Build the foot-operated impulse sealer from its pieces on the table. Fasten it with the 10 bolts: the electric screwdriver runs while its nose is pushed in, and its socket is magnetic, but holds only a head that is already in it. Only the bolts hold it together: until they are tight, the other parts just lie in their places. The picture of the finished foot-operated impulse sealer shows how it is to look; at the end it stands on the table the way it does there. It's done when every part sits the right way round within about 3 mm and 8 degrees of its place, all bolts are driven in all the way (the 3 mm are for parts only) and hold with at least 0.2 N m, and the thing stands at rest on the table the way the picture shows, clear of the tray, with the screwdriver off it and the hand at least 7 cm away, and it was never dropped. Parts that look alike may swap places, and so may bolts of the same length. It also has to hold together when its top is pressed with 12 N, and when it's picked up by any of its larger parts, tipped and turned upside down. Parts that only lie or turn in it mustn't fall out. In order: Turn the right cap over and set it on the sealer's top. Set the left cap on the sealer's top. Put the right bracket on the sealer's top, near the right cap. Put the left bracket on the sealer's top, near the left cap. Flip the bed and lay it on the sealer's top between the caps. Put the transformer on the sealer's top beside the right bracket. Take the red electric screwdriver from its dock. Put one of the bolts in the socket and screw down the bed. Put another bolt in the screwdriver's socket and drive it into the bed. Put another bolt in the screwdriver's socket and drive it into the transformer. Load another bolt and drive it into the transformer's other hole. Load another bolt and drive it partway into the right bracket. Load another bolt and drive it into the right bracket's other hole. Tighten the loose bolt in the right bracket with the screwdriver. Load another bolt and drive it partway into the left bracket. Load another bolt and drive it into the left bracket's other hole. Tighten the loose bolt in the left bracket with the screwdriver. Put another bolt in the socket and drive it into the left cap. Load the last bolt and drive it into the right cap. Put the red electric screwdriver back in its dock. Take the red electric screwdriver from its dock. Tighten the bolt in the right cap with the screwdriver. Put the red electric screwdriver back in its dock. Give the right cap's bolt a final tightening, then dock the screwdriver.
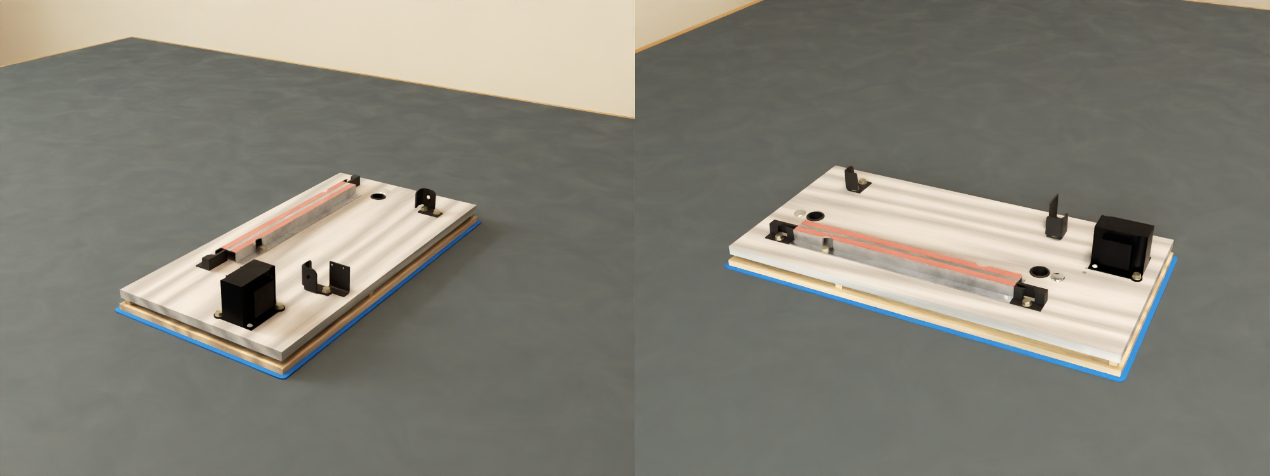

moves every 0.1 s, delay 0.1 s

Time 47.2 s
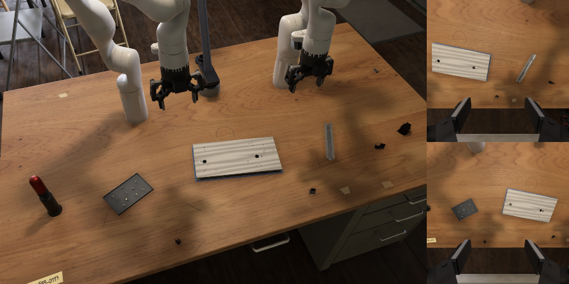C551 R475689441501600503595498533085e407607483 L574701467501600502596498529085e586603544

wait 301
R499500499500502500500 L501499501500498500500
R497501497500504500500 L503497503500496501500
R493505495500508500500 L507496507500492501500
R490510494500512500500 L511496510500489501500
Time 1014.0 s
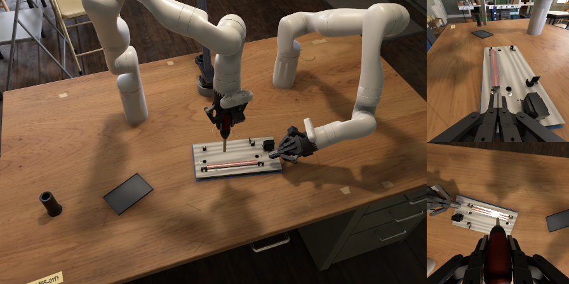C551 R505711441499600497408498462033e434616462 L551765453415553501502500600000e624651488

R452495488500514501500e468488521 L495492499500501480500e450458512
R456497488501513501500 L493494498500501480500
R462499490501512500500 L492495498500501480500
R468499491500510500500 L492497498500500480500
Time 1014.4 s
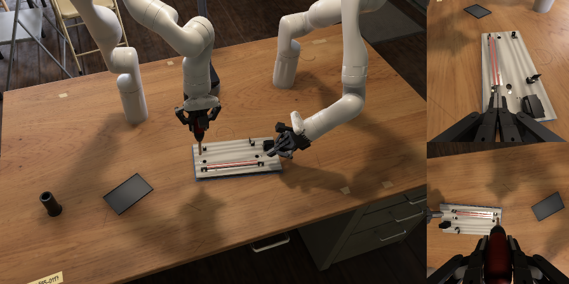C551 R485710437498600498402498481033e420610472 L550762452434575502503500600000e605634493

R475500494500508501500 L491498497500501480500
R482500495500506501500 L490500498500501480500
R488500497 L491503498500501480500
R494500497500502500500 L492505498500501480516
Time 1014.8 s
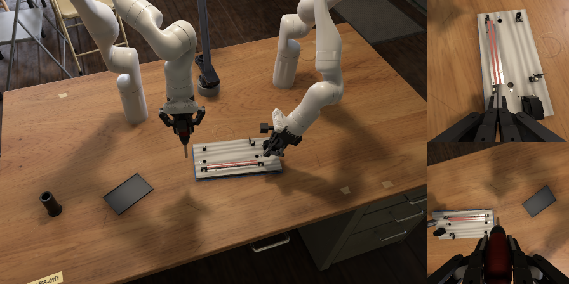C551 R475710434498600498400498492033e415608478 L547761452458591502504499600000e584625498

R498500499 L494507497500501480500
L495507498500501480500e443503507
R500499500 L496507499500501482500
L496506500500501485500
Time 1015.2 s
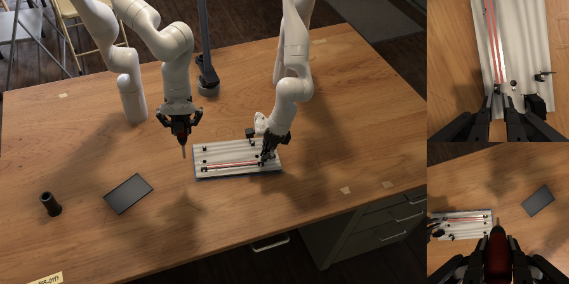C551 R474710434498600499400498493033e415607478 L546763451484599502505499600016e562624501

L498506500500501489500
L498504500500501492500
hold
hold
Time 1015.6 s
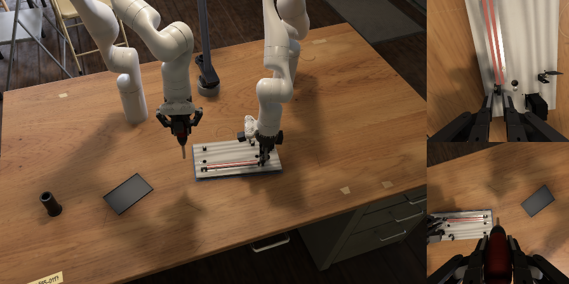C551 R474710434498600499400498493033e415607479 L545765450499600502506499600016e548626503

hold
hold
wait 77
L500501500
L500502500
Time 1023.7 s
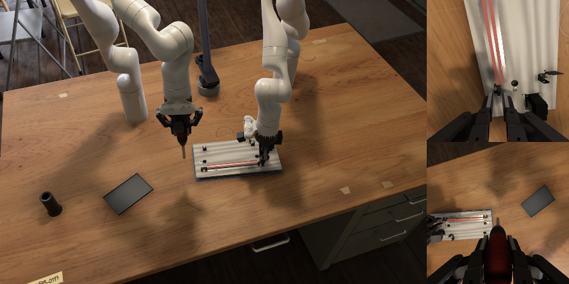C551 R474710434498600499400498493033e415607479 L545765450499600502506498600016e547626503

L499505501
L499507501
L499509501
L499508501
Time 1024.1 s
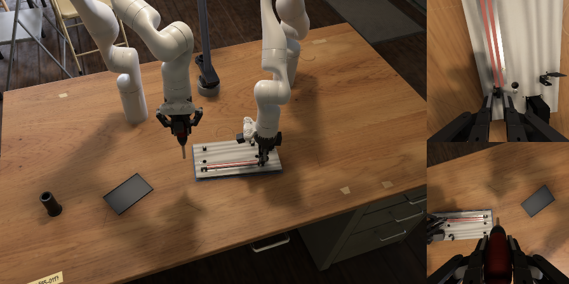C551 R474710434498600499400498493033e415607479 L545767451499600502506498600016e547627502

L500506501
L500504501
L501504500
L500503500
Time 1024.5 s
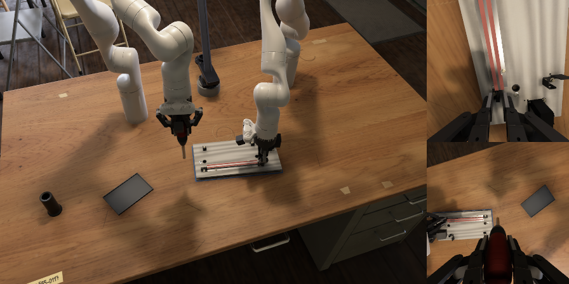C551 R474710434498600499400498493033e415607479 L545769451499600502506498600016e547628501

L500502500
hold
hold
hold
hold
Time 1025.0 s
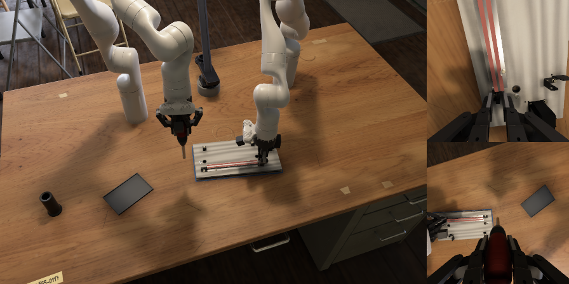C551 R474710434498600499400498493033e415607479 L545770451499600502506498600016e547629501

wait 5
L500500500500500500484
hold
hold
hold
hold
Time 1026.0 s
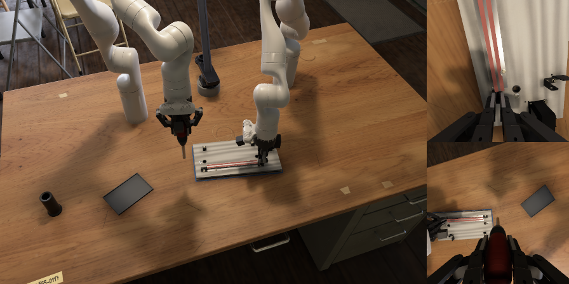C551 R474710434498600499400498493033e415607479 L545770451499600502506499600006e547629501

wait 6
L500501500500498500500
L500501500500497500500
L500501500500496500500
L500501500500495500500
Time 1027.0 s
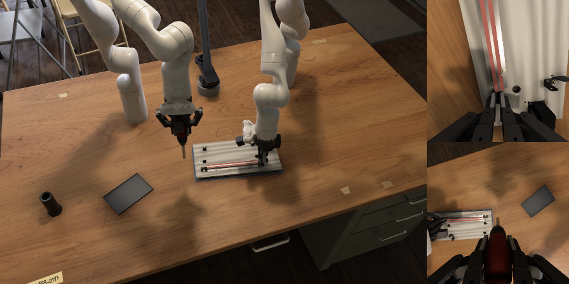C551 R474710434498600499400498493033e415607479 L545770451499600501504499600006e546629501

L500501500500495500500
L500501500500494500500
L499501500500494500500
L499501500500494500500
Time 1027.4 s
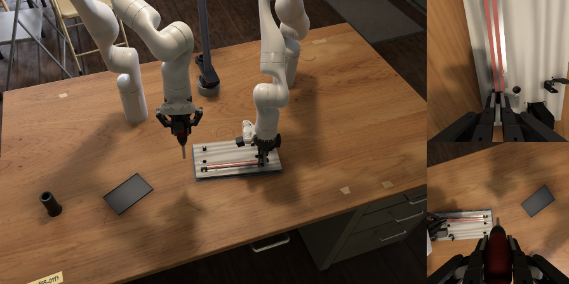C551 R474710434498600499400498493033e415607479 L545770451499600501500499600006e546629501

L499501500500494501500
L499501500500494501500
L499501500500493500500
L501505502501495499500
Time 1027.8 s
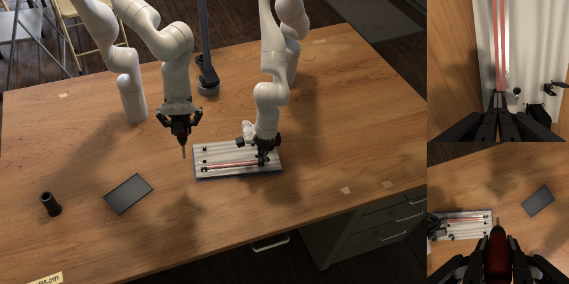C551 R474710434498600499400498493033e415607479 L544770451498600501493499600000e546628502

L500503501500496500500
L500503500500496500500
L500503500500497500500
L500502500500498500500
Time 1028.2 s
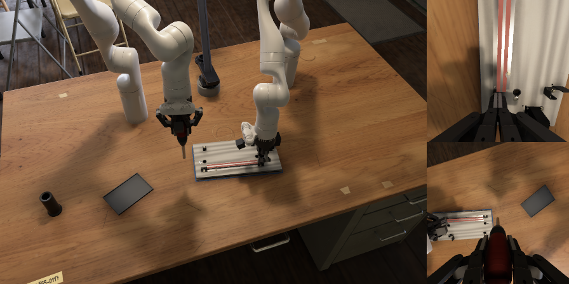C551 R474710434498600499400498493033e415607479 L544770451499600501487499599000e545629502

L500502500500498500500
hold
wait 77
L500501501500500500514
L500498501500502500504e498500501
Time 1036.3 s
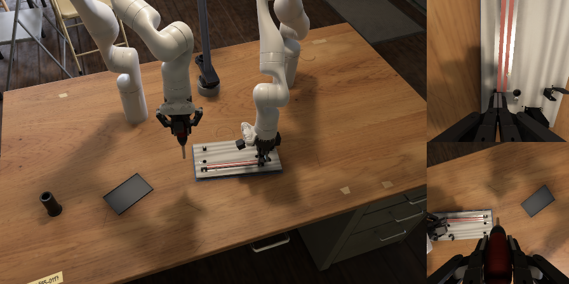C551 R474710434498600499400498493033e415607479 L544770451499600501485499599000e544629502

L500496501500504500509
L500493499500507500500
L500491499500510500500
L501492499500511500500
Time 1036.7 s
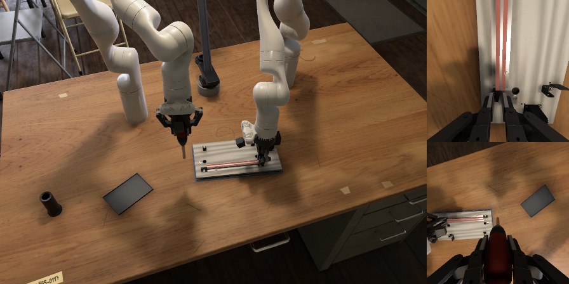C551 R474710434498600499400498493032e415607479 L544768452499600501491498600015e544628502

L501494499500510500500
L500496500500507500500
L500498500500504500500
L501499500
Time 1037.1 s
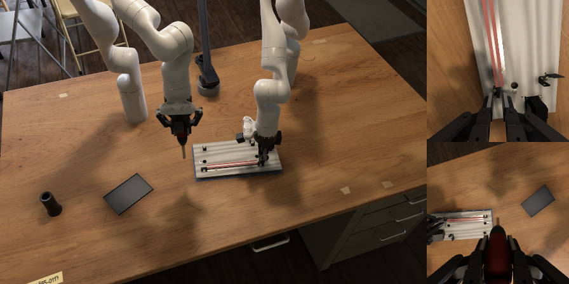C551 R474710434498600499400498493032e415607479 L544766451499600502505499600015e547626503

hold
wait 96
L500501500
L500502500
L500505501
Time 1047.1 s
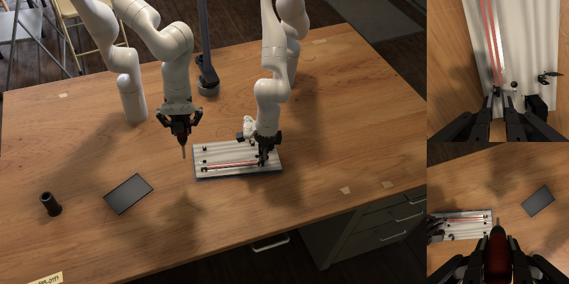C551 R474710434498600499400498493032e415607479 L545765451499600502506498600015e547626503

L499506501
L499507500
L499506500
L500505500
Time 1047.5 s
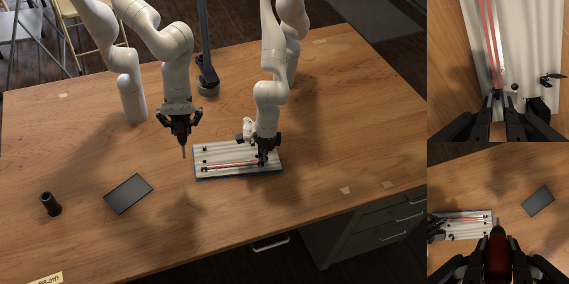C551 R474710434498600499400498493032e415607479 L544768451499600502506498600015e547627502

L500504500
L500504500
L500504500
L500503499
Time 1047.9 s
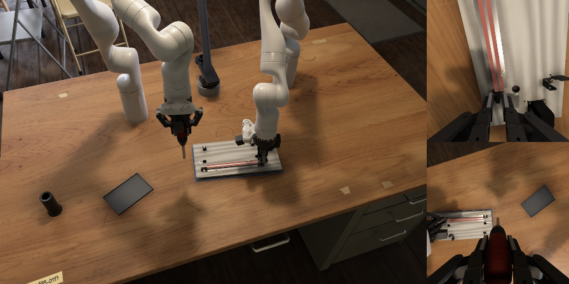C551 R474710434498600499400498493032e415607479 L544770451499600502506498600015e546629501

L500502500
L500502500
hold
hold
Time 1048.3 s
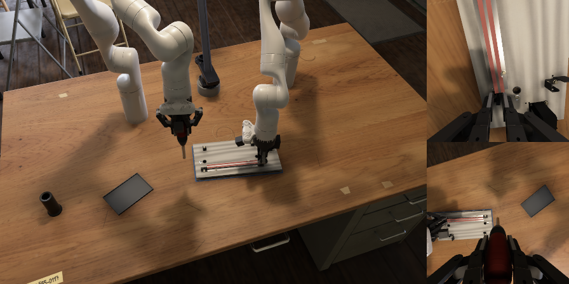C551 R474710434498600499400498493032e415607479 L544771451499600502506498600015e546629500

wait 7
L500500500500500500485
hold
hold
hold
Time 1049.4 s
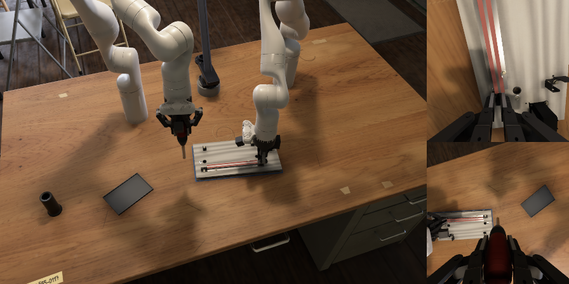C551 R474710434498600499400498493032e415607479 L544771451499600502506498600007e546629500

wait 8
L500501500
hold
L500502500
L500503500
hold
L500503500500499500500
L500503500500498500500
L500503500500497500500
